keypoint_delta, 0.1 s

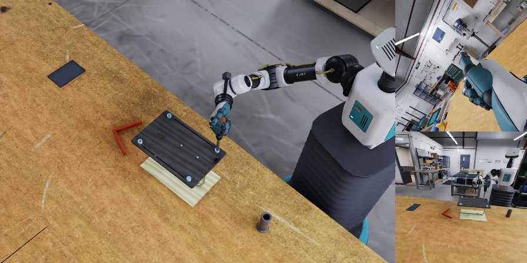R 184 1329 944, 53 -9 -84, -85 -4 -53, 0, tips 54 100 78, 22 32 65, 5 28 62, -11 29 65, -28 37 70. Base. Camera 1703, 4 81 58, 100 -5 0

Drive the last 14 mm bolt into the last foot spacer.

R500499501500501499500501499t501500500i500503497m500505496r500502495l500500498 B500500500
